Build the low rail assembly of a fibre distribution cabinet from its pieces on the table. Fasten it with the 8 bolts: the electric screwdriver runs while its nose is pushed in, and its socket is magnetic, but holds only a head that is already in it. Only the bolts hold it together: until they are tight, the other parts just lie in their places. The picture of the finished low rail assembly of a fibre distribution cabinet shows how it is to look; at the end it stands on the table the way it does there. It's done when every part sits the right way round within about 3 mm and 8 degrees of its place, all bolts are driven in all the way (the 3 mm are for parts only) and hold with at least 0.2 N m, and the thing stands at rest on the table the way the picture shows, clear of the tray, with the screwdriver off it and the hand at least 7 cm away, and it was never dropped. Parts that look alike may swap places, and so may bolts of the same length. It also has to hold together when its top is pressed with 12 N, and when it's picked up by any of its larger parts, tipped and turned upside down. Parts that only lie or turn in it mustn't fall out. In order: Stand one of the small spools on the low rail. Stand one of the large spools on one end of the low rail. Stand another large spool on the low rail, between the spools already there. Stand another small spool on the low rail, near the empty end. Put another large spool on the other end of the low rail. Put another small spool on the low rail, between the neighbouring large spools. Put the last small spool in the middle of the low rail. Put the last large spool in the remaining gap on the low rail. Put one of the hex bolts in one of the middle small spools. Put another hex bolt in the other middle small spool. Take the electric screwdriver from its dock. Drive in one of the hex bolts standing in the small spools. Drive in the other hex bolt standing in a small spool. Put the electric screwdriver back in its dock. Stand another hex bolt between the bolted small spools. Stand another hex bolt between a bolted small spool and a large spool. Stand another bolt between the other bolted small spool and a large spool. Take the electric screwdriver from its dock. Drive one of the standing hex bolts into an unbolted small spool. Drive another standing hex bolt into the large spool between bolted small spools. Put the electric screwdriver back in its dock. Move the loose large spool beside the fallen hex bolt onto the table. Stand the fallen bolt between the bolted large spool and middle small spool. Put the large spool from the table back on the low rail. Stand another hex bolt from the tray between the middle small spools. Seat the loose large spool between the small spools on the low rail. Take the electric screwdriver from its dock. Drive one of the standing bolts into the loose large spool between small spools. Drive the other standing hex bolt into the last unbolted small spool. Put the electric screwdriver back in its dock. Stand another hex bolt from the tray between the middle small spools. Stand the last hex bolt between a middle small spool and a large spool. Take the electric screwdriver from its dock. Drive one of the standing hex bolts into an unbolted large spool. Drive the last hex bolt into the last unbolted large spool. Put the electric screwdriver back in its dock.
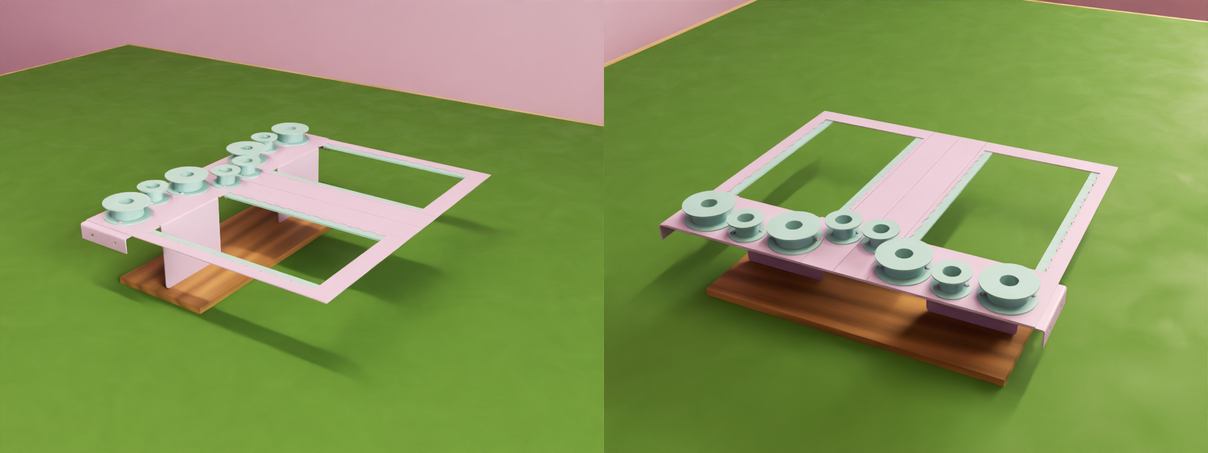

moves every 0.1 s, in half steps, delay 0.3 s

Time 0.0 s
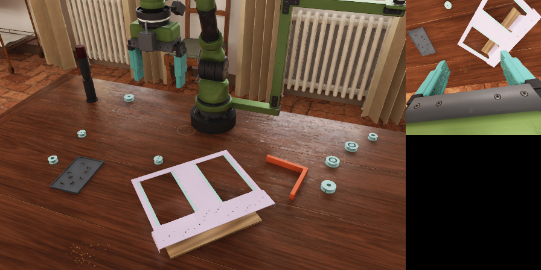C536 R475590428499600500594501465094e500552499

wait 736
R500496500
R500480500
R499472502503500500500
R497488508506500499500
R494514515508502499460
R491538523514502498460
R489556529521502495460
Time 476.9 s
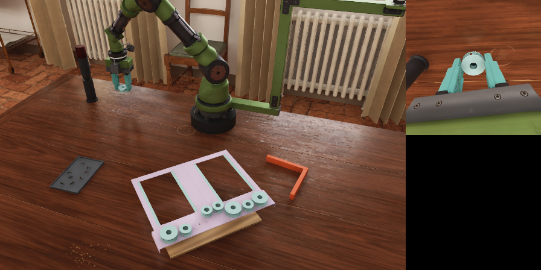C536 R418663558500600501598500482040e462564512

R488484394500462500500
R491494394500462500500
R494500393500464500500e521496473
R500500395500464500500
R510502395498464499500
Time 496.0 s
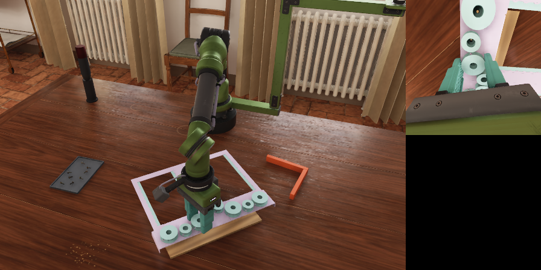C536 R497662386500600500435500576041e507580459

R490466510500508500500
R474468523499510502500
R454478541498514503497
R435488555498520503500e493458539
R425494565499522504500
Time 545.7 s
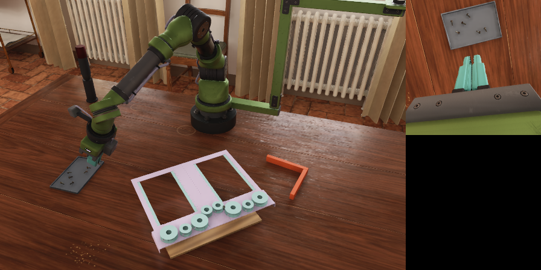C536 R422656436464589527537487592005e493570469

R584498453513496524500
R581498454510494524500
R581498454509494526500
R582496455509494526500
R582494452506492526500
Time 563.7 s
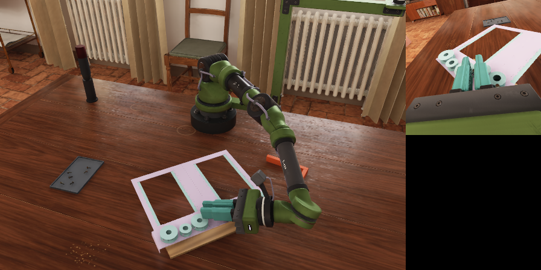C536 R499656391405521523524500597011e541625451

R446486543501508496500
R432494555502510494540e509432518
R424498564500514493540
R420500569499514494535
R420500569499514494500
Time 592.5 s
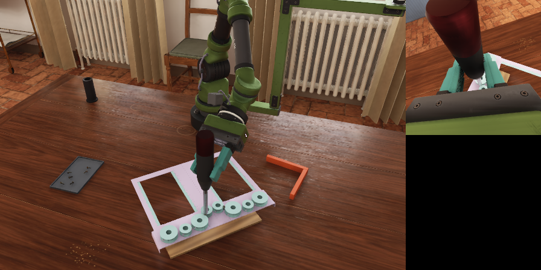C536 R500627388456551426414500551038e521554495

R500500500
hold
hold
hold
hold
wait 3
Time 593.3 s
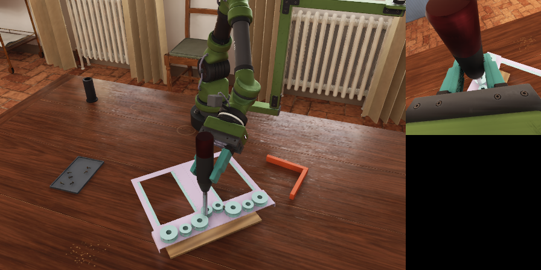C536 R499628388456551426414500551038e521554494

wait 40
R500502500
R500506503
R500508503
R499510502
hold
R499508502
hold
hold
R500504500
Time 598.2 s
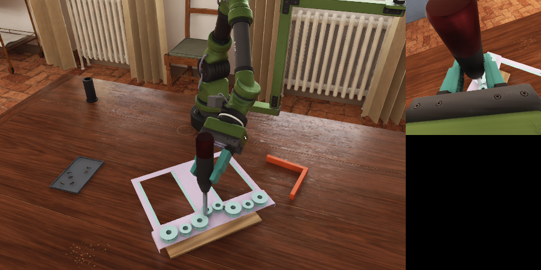C536 R499628388456550426414501551038e521554494

R500502500
hold
R500502503
hold
hold
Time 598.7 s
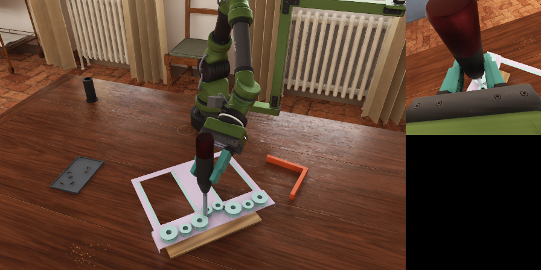C536 R499628388456550426414500551038e521554494

hold
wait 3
R500502500
hold
hold
hold
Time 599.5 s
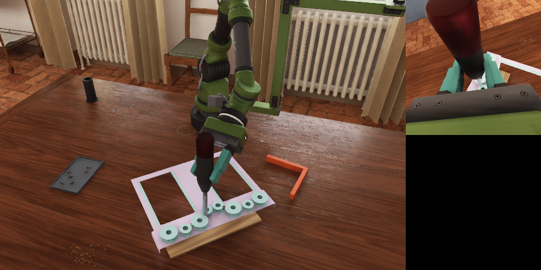C536 R499628388456550426414500551038e521554494

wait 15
R500500500
R498496499
R498494499
R501492498
R504492498
R505492496
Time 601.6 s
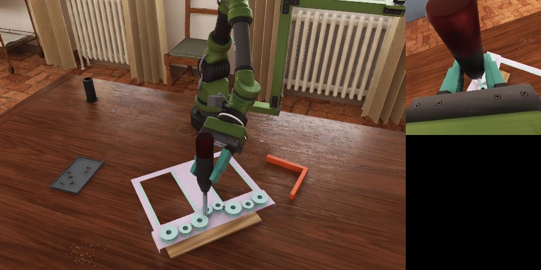C536 R499628388456551426414500551038e521554494

R507490497
R507490497
R504488498
R502484501
R500484507
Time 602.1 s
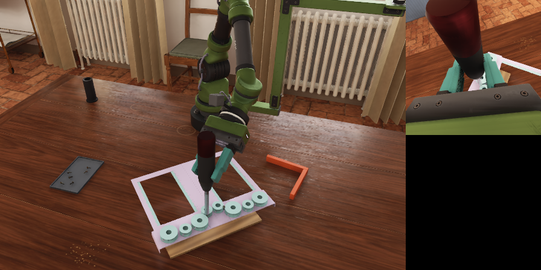C536 R500627388456551426414500551038e521554494

R498490513500498500500
R499498516
R499504516
R499510512
R498510506
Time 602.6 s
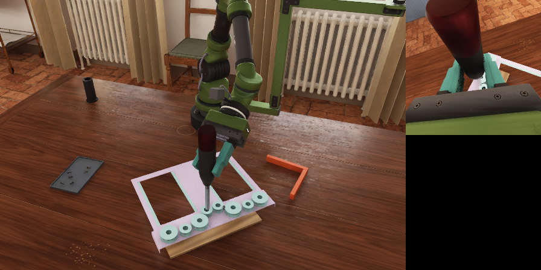C536 R501624389456551426414500551038e520553497

R500510503
R500506500
R500504500
hold
hold
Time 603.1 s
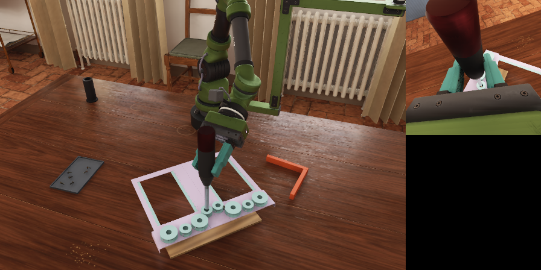C536 R500627392456551426414500551038e520553498

hold
hold
hold
hold
hold
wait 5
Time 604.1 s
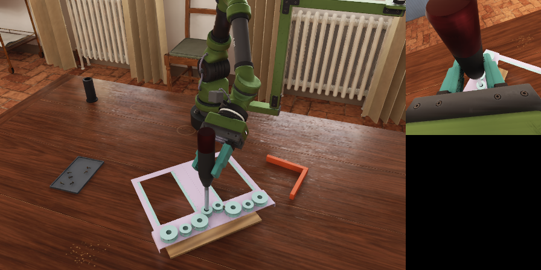C536 R500627392456551426414500551038e520553497

hold
hold
hold
hold
hold
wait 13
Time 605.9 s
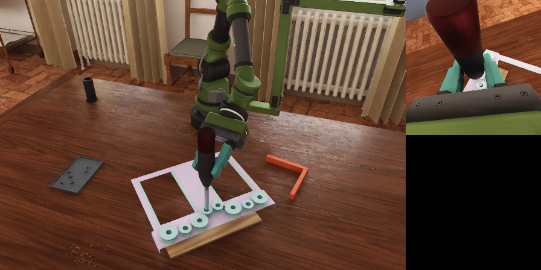C536 R500627392456551426414500551038e520553497

hold
hold
hold
hold
hold
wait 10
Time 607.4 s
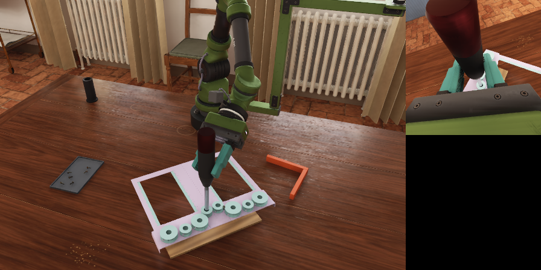C536 R500627392456551426414500551038e520553497

hold
hold
hold
hold
hold
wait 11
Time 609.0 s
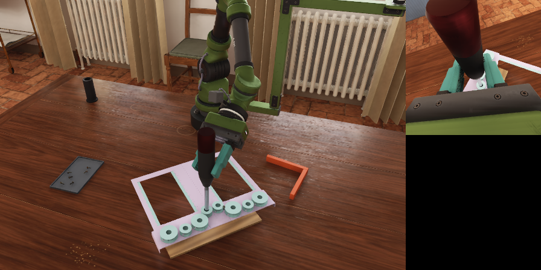C536 R500627392456551426414500551038e520553497

hold
hold
hold
hold
hold
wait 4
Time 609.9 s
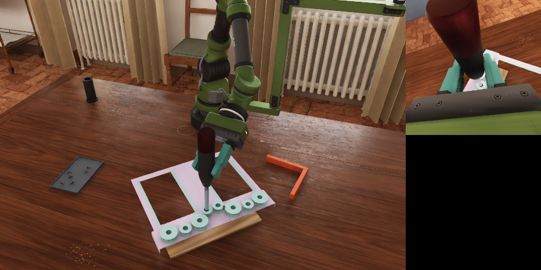C536 R500627392456551426414500551038e520553497

hold
hold
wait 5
R500500503
R500504503
R499506502
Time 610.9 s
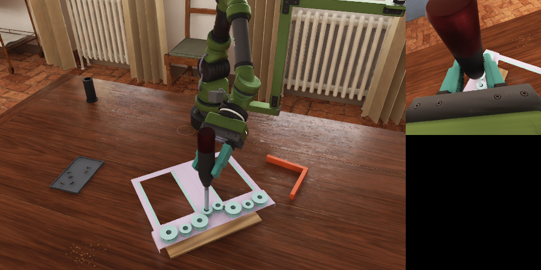C536 R500627392456551426414500551038e520553497

R500506500
R500504500
R500504500
R500504500
R499506502
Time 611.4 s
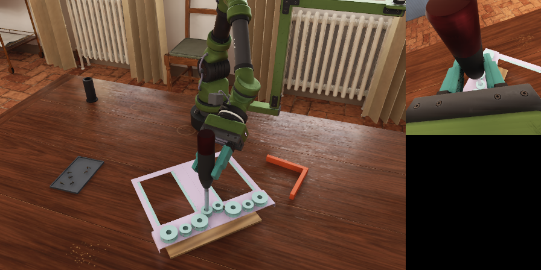C536 R500629392456551426414500551038e520553497

R500508503
hold
R500504500
hold
hold
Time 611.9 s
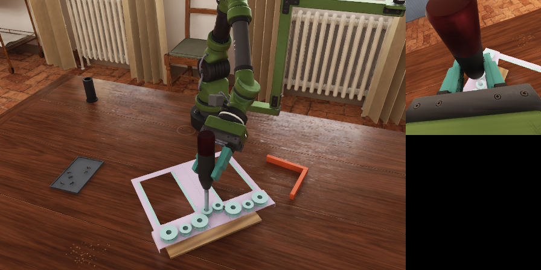C536 R500630392456550425414501551038e520553496

hold
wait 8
Re485500494
hold
hold
hold
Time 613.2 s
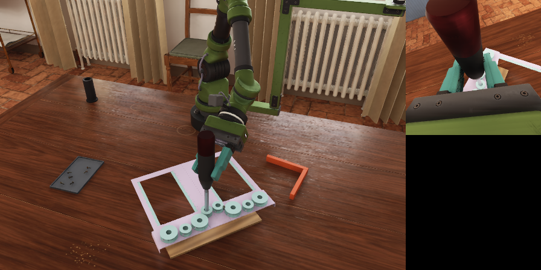C536 R500630392456551426414501551038e520553496

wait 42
R500502500
R500500500
R500498500
hold
hold
R500500503
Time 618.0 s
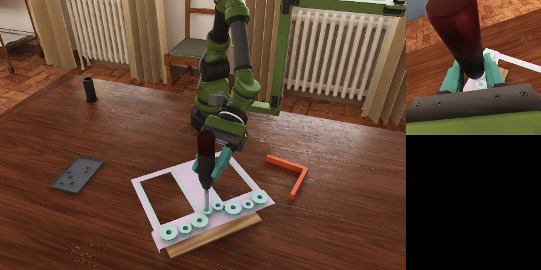C536 R500629392456551426414500551038e518553496

hold
hold
R500500500
hold
hold
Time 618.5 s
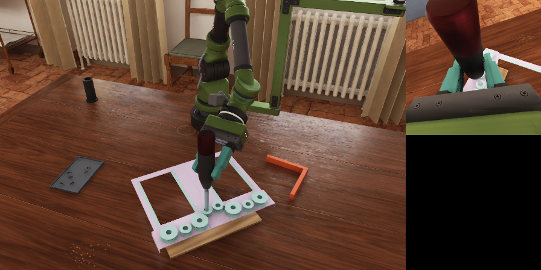C536 R500629392456551426414500551038e518553496

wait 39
R500502500
R500504500
hold
hold
R500502500
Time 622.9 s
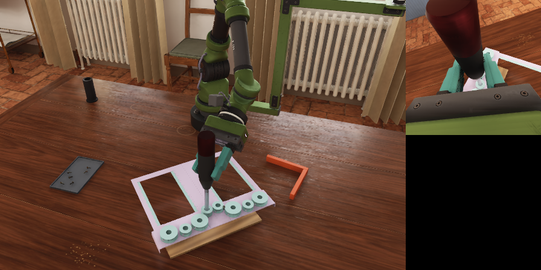C536 R500630392457551426414500551038e518553496

hold
R500502500
hold
hold
hold
hold
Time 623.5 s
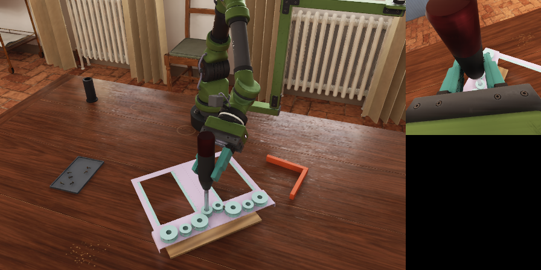C536 R500630392456551426414500551038e518553496

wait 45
R500504500
hold
R500506500
hold
R500506500
hold
R500506500
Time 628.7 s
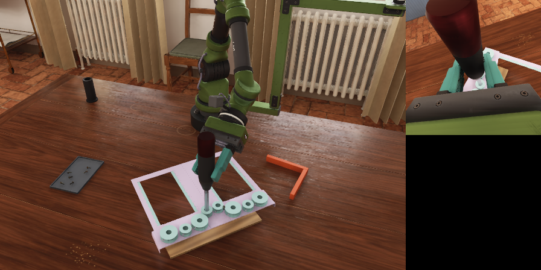C536 R500631392456551426414500551038e519553495

hold
R500508500
hold
hold
hold
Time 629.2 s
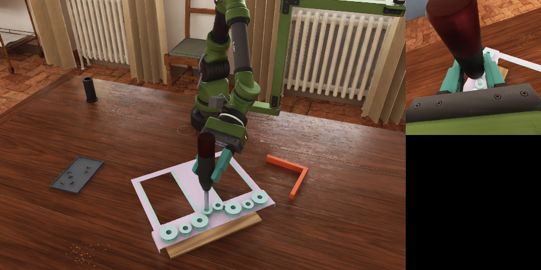C536 R500631392456551426414500551038e519553495

R500508500
hold
hold
hold
hold
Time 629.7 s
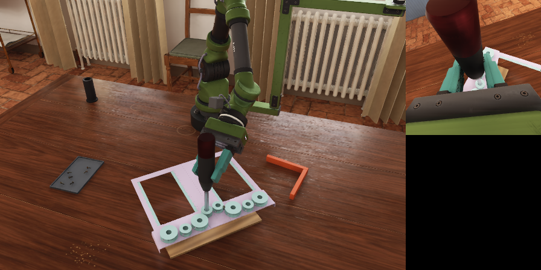C536 R500631392456551426414500551038e519554495

R500508500
hold
hold
hold
hold
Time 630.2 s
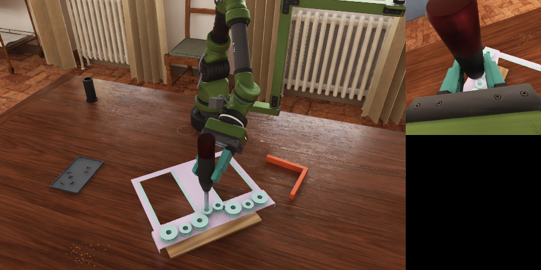C536 R500631392456551426414500551038e519554495

hold
hold
R500508500
hold
hold
